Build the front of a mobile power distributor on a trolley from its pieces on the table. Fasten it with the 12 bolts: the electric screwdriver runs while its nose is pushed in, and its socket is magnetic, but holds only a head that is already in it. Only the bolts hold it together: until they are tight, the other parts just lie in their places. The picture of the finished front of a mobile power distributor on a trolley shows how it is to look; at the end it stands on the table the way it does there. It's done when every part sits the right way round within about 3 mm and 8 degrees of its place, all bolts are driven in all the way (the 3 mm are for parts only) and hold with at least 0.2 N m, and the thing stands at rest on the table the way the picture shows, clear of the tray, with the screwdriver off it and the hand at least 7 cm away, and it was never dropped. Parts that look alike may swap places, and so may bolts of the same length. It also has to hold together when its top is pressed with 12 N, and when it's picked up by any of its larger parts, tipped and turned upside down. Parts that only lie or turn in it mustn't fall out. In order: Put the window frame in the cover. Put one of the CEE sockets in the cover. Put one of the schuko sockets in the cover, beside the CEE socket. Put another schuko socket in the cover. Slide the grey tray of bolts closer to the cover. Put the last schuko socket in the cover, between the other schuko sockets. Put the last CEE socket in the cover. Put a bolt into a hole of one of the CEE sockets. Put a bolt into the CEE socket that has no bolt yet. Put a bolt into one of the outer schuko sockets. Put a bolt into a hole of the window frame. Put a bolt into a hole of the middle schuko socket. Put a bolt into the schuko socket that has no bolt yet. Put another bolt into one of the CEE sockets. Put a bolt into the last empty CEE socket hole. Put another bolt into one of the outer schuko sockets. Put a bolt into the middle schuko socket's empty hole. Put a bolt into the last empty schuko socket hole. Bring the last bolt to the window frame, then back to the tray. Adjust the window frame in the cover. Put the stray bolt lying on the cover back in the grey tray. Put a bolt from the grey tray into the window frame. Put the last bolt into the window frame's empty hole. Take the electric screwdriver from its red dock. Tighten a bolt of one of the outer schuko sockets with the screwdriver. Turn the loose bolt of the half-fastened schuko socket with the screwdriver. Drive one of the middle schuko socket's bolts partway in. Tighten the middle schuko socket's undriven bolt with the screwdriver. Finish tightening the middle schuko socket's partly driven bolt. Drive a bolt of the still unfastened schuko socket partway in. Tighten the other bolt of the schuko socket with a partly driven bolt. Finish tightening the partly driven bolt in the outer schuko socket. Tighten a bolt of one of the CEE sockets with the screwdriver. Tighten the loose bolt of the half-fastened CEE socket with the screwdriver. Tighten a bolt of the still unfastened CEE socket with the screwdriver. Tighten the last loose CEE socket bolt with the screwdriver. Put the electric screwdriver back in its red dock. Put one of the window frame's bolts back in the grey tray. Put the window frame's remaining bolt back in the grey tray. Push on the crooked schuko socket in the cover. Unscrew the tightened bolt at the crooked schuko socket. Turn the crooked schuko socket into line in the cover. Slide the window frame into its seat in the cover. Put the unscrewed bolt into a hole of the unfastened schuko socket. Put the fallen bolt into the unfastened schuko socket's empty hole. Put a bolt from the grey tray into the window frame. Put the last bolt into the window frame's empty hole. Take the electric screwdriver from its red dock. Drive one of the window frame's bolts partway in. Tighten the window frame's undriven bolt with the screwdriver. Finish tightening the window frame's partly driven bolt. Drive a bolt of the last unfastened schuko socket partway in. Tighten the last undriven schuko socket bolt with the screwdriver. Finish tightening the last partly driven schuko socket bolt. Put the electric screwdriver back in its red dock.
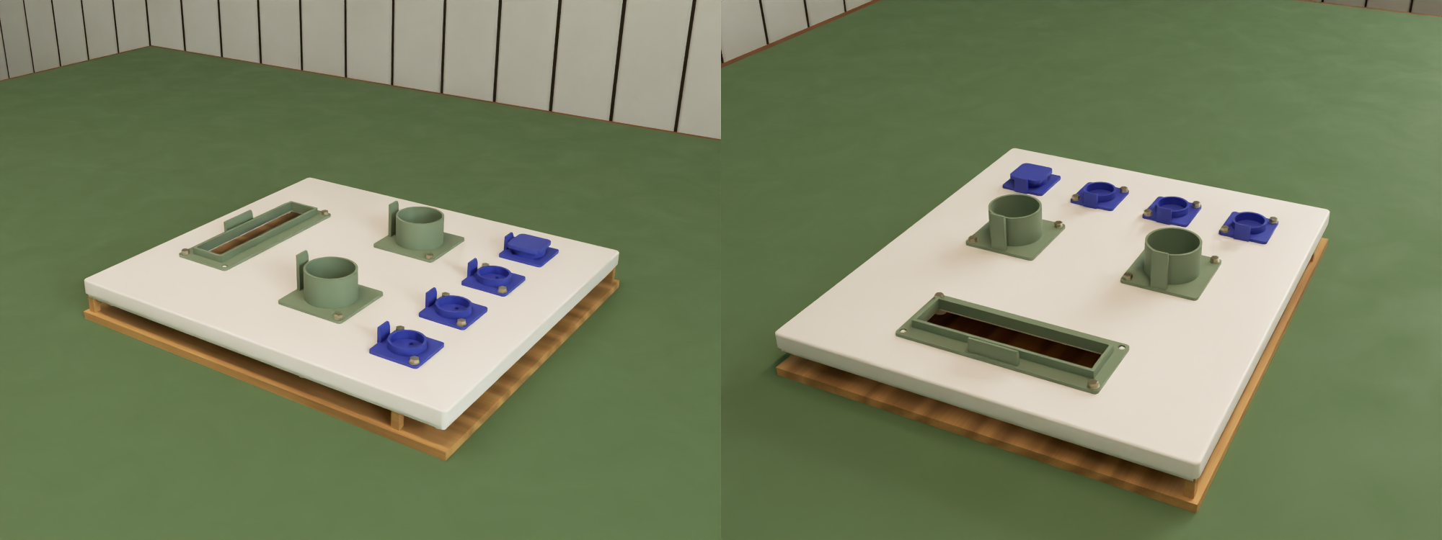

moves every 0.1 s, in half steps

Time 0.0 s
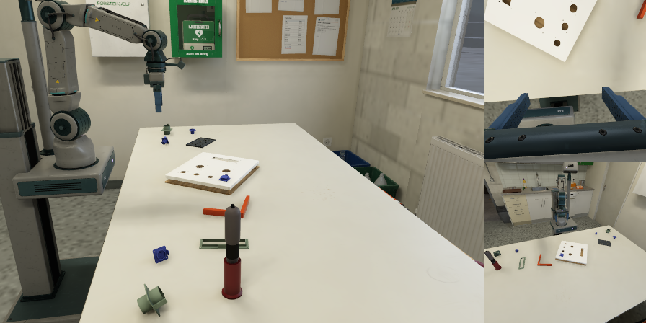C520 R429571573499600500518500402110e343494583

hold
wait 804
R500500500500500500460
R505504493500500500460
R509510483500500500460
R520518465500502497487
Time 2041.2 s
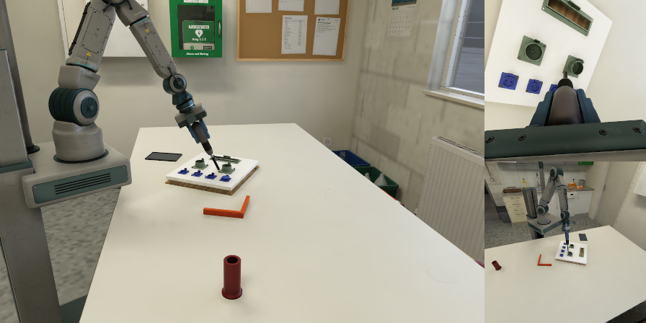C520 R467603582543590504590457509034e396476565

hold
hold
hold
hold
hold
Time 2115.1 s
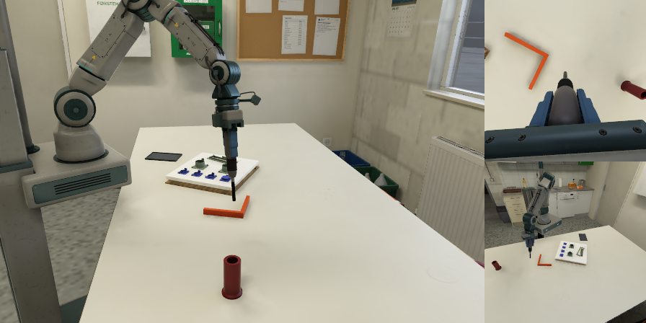C520 R497589495508598483540481410034e428484545

R501488398506500503500e529510443
R501486398507500502500
R504484398507500502500
R506486397506500503500
R506488397506500503500
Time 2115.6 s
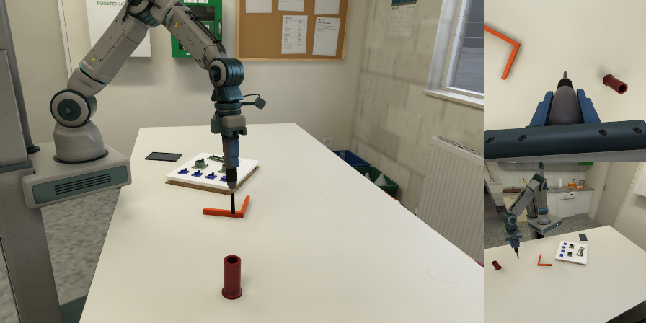C520 R498586468505599489540488409034e435487529

R506490397506500503500
R506488397506500500500
R504488395506500500500
R506488397506500503500e528544428
R506490397506500503500
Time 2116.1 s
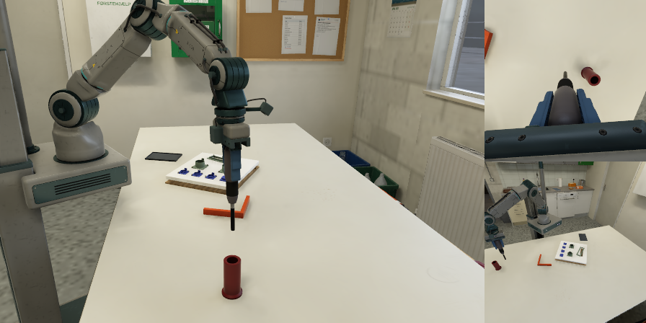C520 R500583441502600495540494409034e443496510

R505492400506500503500
R504494401504500502500
R505500417504500502500
R504500436504500502500
R502500460503500500500
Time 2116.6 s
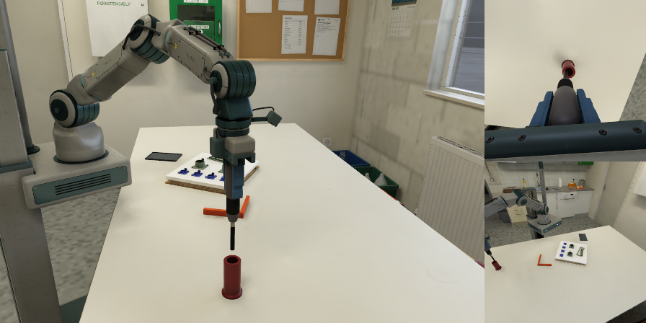C520 R501583420500600499541499409034e446509490

R499500479
R499502493
hold
hold
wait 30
R500500500
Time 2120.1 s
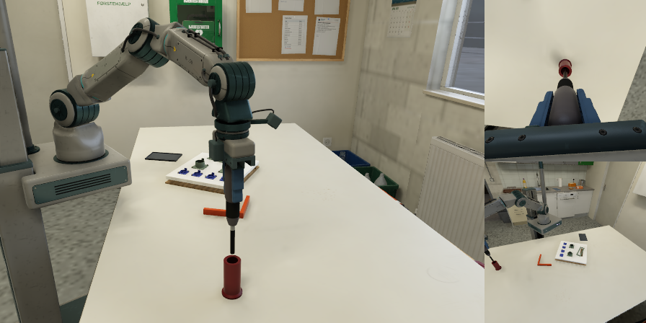C520 R501584418501600500541499409034e446511487

R500508500
R500520500
R500536500
R500550500
R500558500
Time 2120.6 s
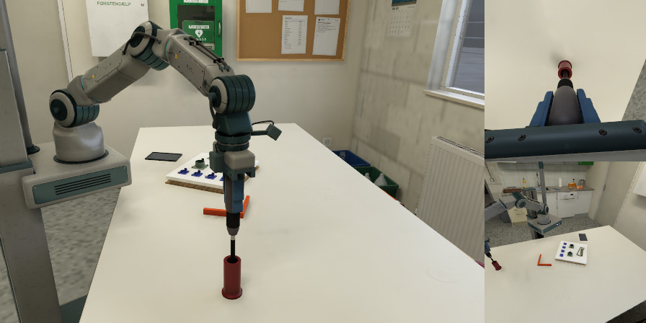C520 R501591418501600500541499409034e448514486

R500558500
R500556500e514526498
R499548499
R500538500
R500528500
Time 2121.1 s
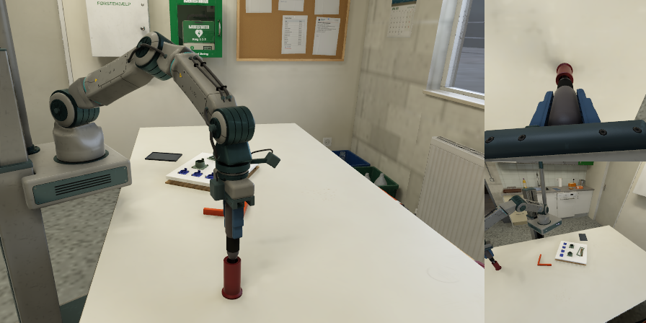C520 R501605418500600500541499409034e450520485

R500520500
R497514500
R500508500
hold
hold
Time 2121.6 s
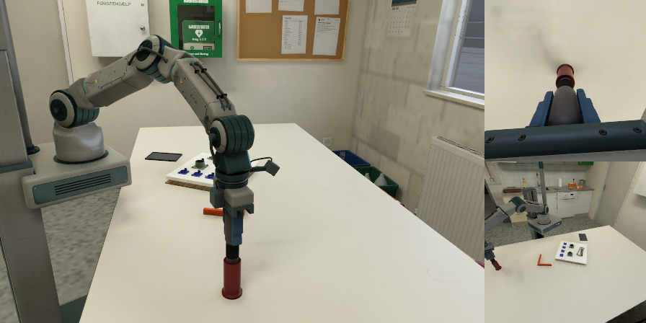C520 R501609418500600500541500409034e451521485

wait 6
R501502499499500499520
hold
hold
R500500500500500500500
hold
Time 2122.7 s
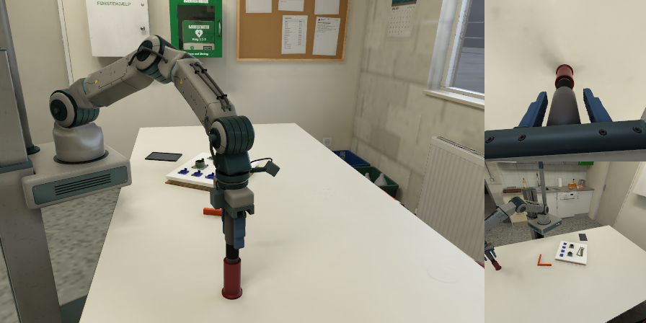C520 R501609418501600500541500409054e451521485

hold
hold
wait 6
R499492499
R499482499
R499462499
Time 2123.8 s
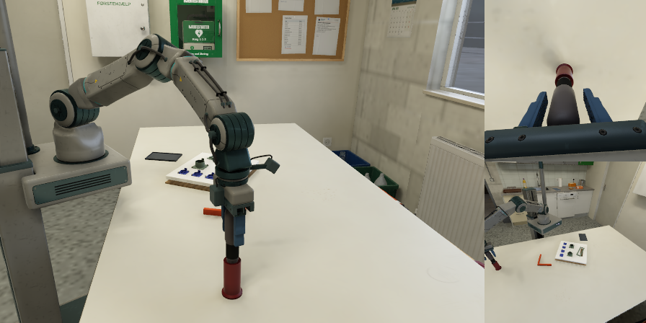C520 R501607417501600500541500409054e451520485

R499448499
R499434499
R500430500
R501430501
R501432501
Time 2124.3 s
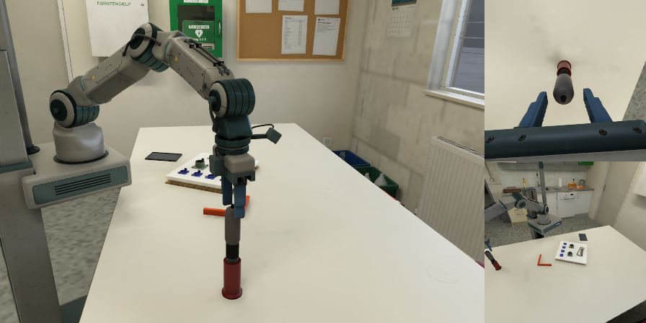C520 R501590417501600500541499409054e448514486

R499448501
R499464501
R500482500
hold
R500500500
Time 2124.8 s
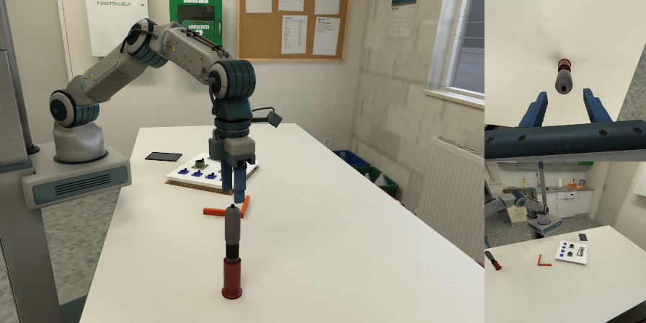C520 R501583417500600500541500409054e446512486

hold
hold
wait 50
R500500500500500500460
R500502508500498500460e505496512
R498504521500496500463
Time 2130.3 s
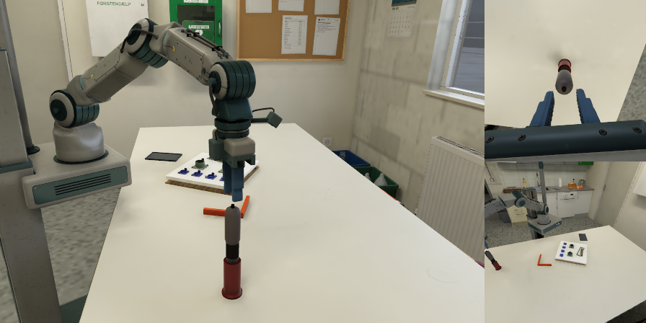C520 R501583418500600500541500409018e446511487

R498506542501494499500
R496510561501490499500
R497516582501486499500
R499520596501484499500
R496522605501484499500
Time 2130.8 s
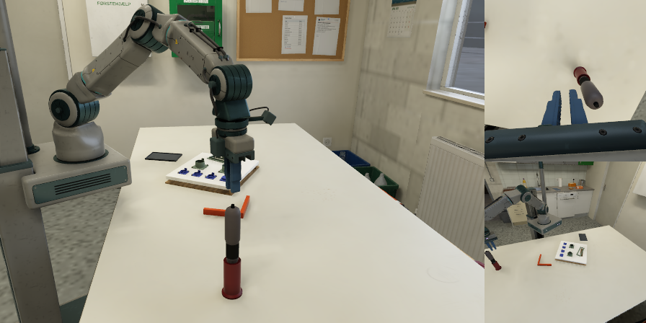C520 R500587435502600501550500413012e445502499

R493522607500484500500
R493522610500482500500e485462569
R494520609501482499500
R496522605501482499500
R494524603501482499500
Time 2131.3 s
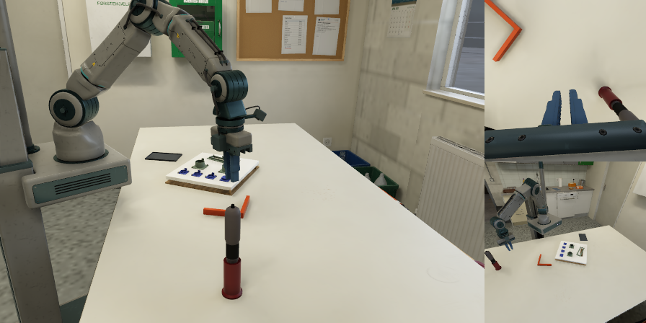C520 R499593463503600502563500422012e440492515

R496524605501484499500
R497520603501484499500
R497520600501482499500
R496522602501482499500e488490543
R497522603503482500500
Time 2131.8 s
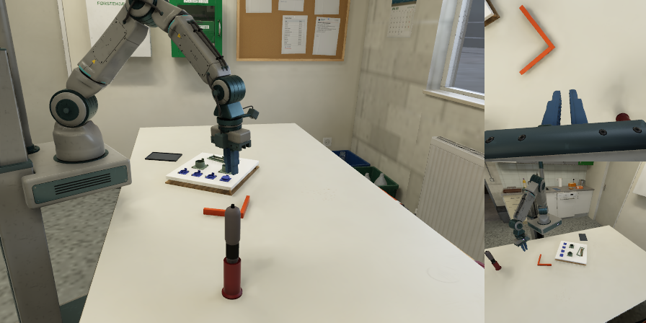C520 R498599490504600503574499433012e436488526

R496522605503484500500
R496524605501484499500
R497524606503482497500
R497522606503482497500
R494520603503482500500
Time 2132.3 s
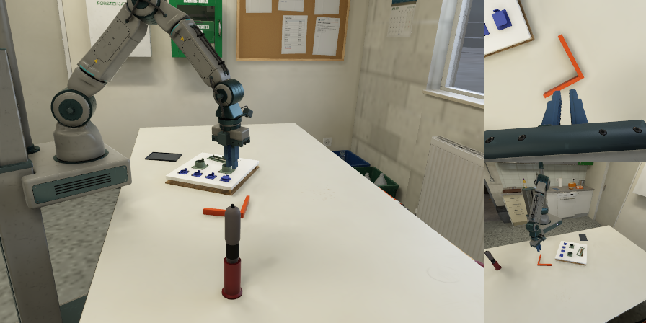C520 R497604514504600506583499444012e434486536

R493522604503482500500
R496524605501484499500e498508545
R496524605501484499500
R496522602501482499500
R495524600503482500500
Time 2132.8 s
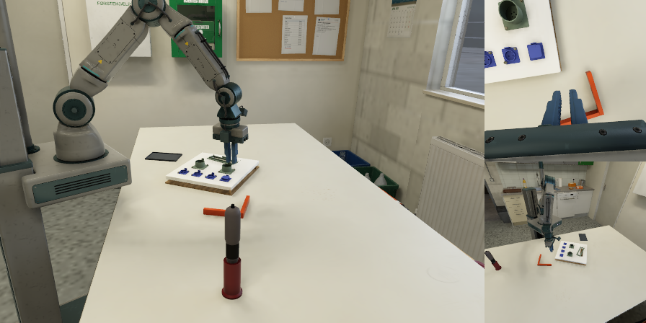C520 R496610542504600507590500457012e433488547

R494524603503482500500
R496526605503482500500
R496524605501484499500
R497522603503484497500e499522550
R496522605504482499500
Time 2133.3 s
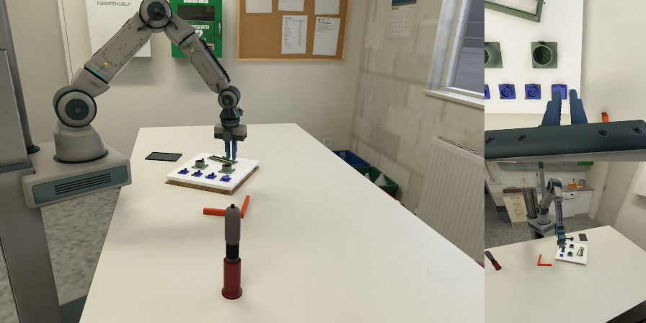C520 R494617571503599510596500473012e434493559

R496522605503482500500
R494522603503484500500
R495524592501486499500
R494528576501486499500
R496532555501490499500
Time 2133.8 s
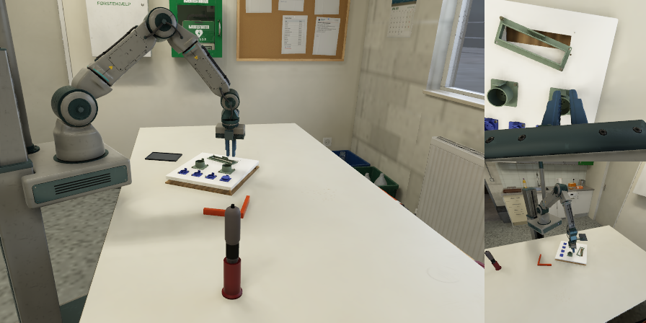C520 R493623596502599512599500487012e434501570

R497530535501494499500
R499524520
R498518507
R501510501
R501504499
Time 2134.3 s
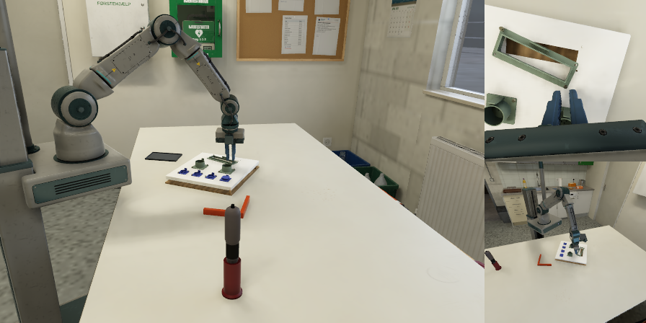C520 R492629601502599513600499490012e436505573

hold
hold
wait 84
R500504500
R500508500
R501512501501500501500
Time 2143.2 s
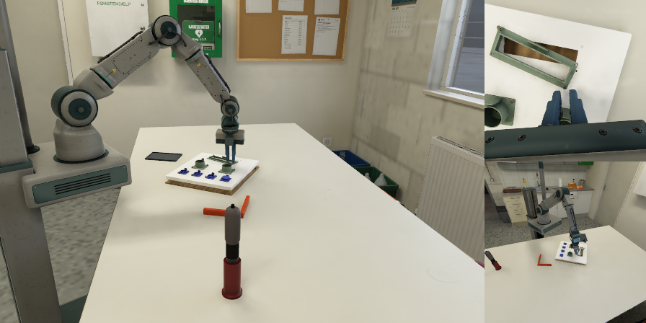C520 R493630601502599513600499490012e437506573

R501516501
R501516501
R500514503
R500510500
R499508499
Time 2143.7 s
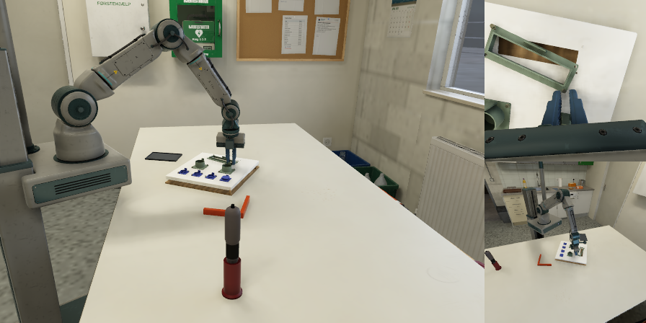C520 R493634601501599513600500490012e439508573

hold
R500502500
hold
R500500500
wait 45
R499502501
R499502501500500500488
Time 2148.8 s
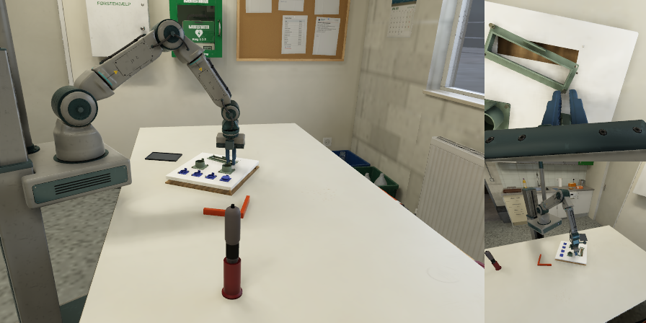C520 R493634601501599513600500490012e439509573

hold
hold
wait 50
R500498500
R501496501
R500494500
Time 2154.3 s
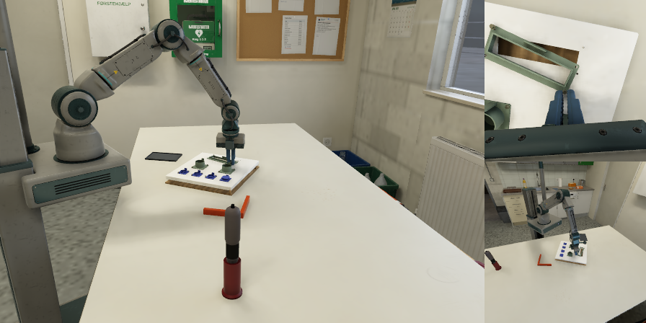C520 R493634602501599513599500490006e439509573

R500494500
R499494499
R500494500
R500494500
hold
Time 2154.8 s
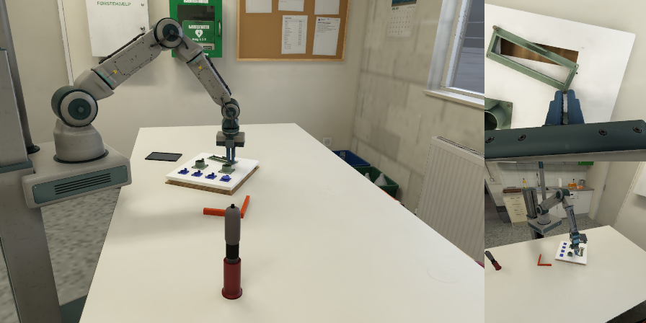C520 R493632602501599513599500490006e438508573

R500498500
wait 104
R500498500
R499496501
R497492500
R499488499
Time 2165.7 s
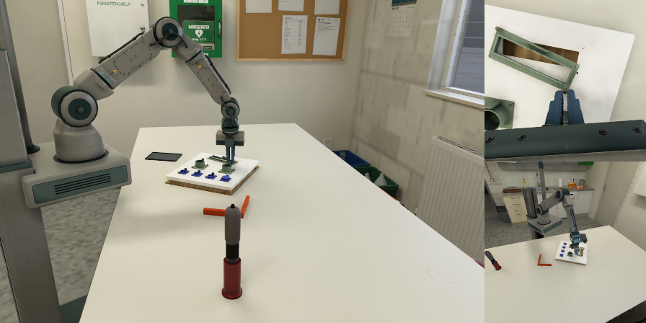C520 R492631602501599513599500490006e438507573

R499482499499502501500e486492508
R491478505494506500500
R480474513490510501500
R461474520481516504500
R444478527473522506500
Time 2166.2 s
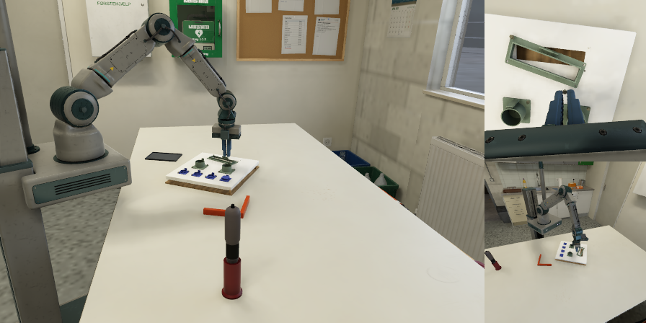C520 R488626603501600506599501483006e430504579

R426480541464528508500
R416484548461534511500
R410490547460536515500
R408496547461536517500
R406500549461536520500
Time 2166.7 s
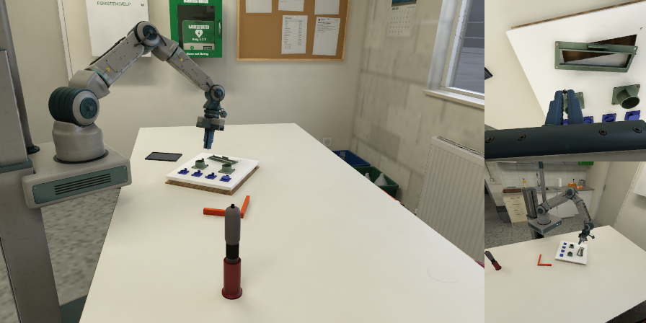C520 R465622616485595472588500452006e412511598

R405504550462536521500e474564551
R403506549465536524500
R403508549468538527500
R405508550471538530500
R406510554472536531500
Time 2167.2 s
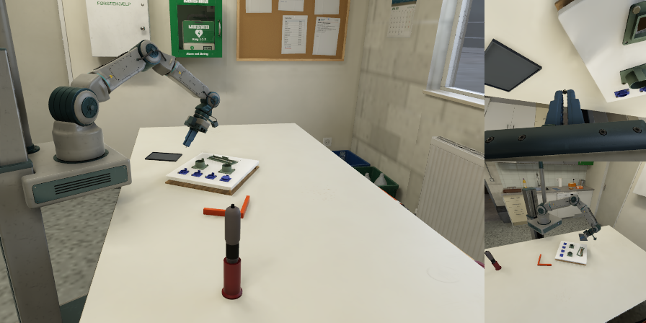C520 R440624629453577456568499426006e409528608

R407514556475536534500e516578518
R409520554477536534500
R413528553480536535500
R419532551483532532500
R436532543486526526500
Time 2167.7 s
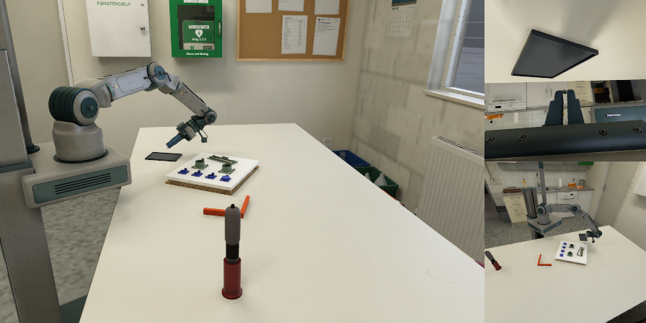C520 R417631643423550461544499410006e413548612

R453530532492520521500
R474526519497514511500
R487518509500508506500
R496510504
hold
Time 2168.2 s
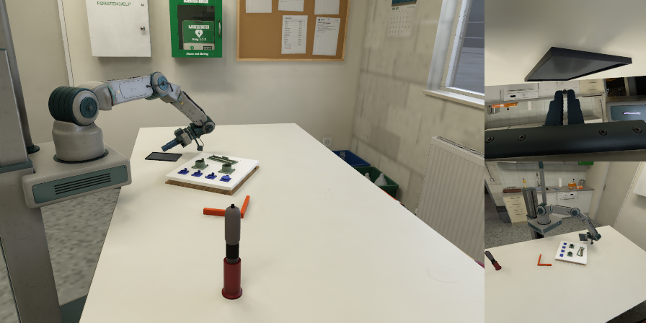C520 R412635646416543466537499407006e415557611

hold
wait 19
R500504500
R500510497
R500518497
R501524499
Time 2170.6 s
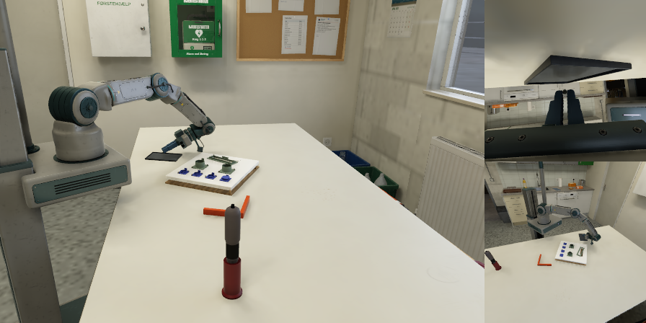C520 R412637646416543466537499407006e416558611

R500522500
R500516500
R500510500
hold
R500504500
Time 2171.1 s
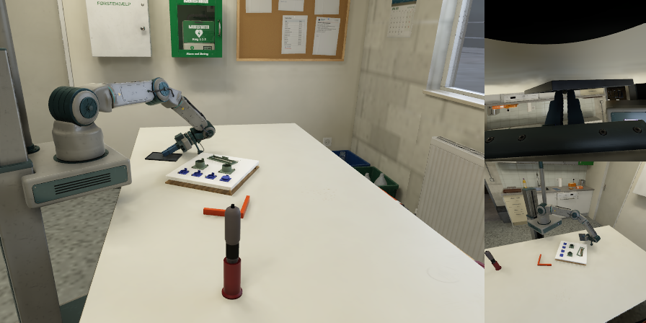C520 R412641646416543466537499407006e416562611

hold
hold
hold
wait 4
R500500500500500500515
R500500500500500500510
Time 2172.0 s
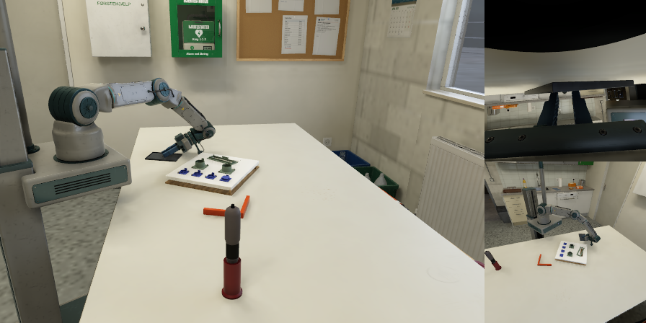C520 R412642646416543466537499407021e416563611

hold
hold
hold
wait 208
R500496500
R501494501
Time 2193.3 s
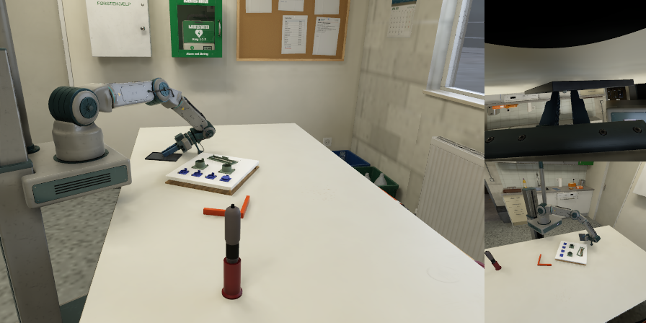C520 R412641646416543467537499407016e416562611

R508490506500506497500
R516488515502512493500
R534484528503524486500
R552484542504538478496e513456491
R574484551504550469500
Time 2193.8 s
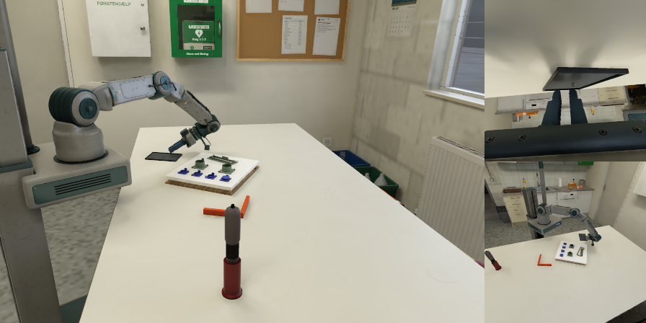C520 R421638653417554485516498401012e419556610

R588486557503558465500
R596486553500562462500
R596488542494564462500e495436494
R594488528492564461500
R591488516487564463500
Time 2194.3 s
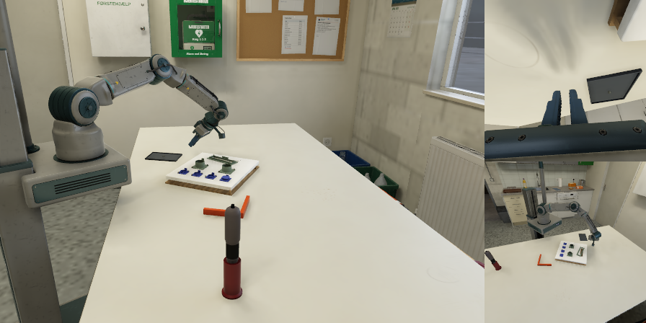C520 R443634663439576520466498406012e420540607

R586488499483564464500
R580486486479564465500
R572484469474564469500e447458511
R567482455470564473500
R556482440467564476500
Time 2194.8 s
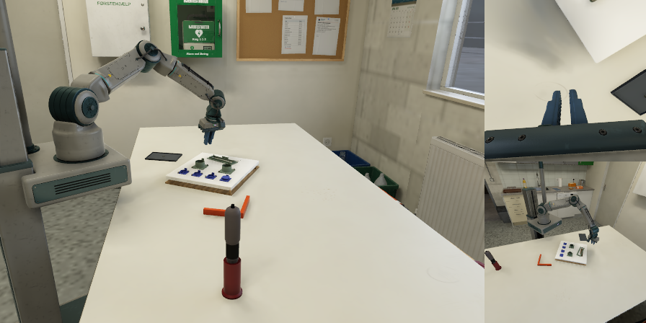C520 R465630656481595525416498445012e410528608

R547482430465564480500
R536484421464562484500
R527486415462562489500e453512519
R517492419465556492500
R511500430469546496500
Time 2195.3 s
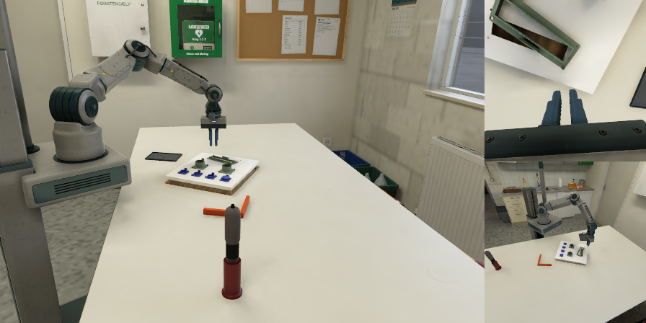C520 R472626636499600500400499496012e398528612

R508510449477532499500
R504518466486520499500
R499518484492510500500
R497516494
R499510499
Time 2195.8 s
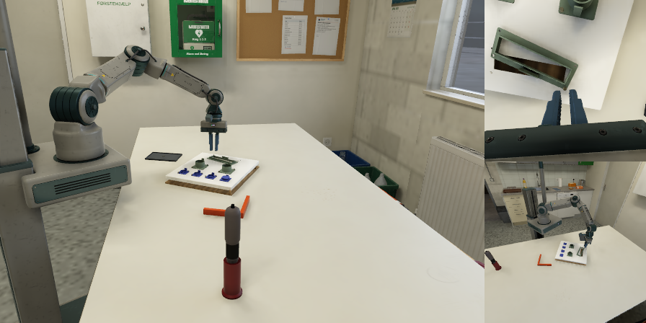C520 R473630630499600490400500510012e398533614

R500504500
hold
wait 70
R500506500
R500510500497500500500
R499514501494500500500
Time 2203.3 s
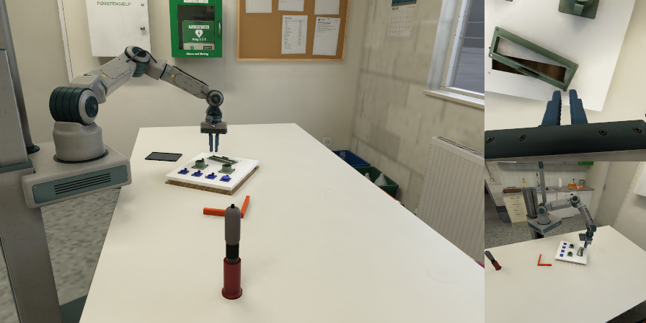C520 R473631630499599490400500510012e398534614

R500516503
R501516501497500500500
R503512500
R500508500
R499506501
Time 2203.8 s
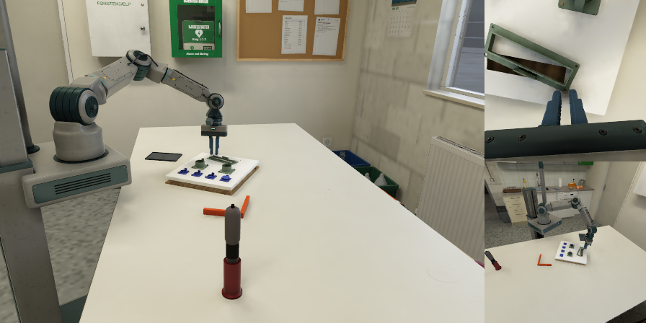C520 R473634631499599487400500510012e398537615

R500504500
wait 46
R500500500500500500488
hold
hold
hold
